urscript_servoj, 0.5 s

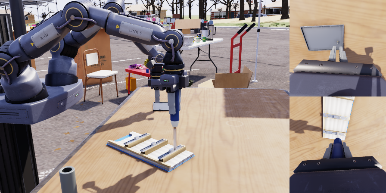R joints -5 65 -14 42 -8 73 19, 671 -223 938, 2 -1 -100, 31 95 0, 30. L joints -17 63 -47 87 33 40 149, 522 283 814, 0 0 -100, 4 -100 0, 10. Torso joints 552. Base. Camera 775 -1106 1231, -22 94 -27, 98 22 -4
servoj([-0.0844, 1.1275, -0.2491, 0.7251, -0.1323, 1.2674, 0.3330]) # right
rq_move(184) # right
servoj([-0.2933, 1.1075, -0.8182, 1.5230, 0.5791, 0.7059, 2.6023]) # left
rq_move(233) # left
set_torso([0.552])
set_base([0.000, 0.000, 0.0000])

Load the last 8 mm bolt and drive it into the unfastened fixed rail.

servoj([-0.0864, 1.1222, -0.2498, 0.7286, -0.1329, 1.2699, 0.3344]) # right
rq_move(255) # right
servoj([-0.2939, 1.1065, -0.8185, 1.5241, 0.5790, 0.7057, 2.6021]) # left
rq_move(232) # left
set_base([0.000, 0.000, -0.0002])
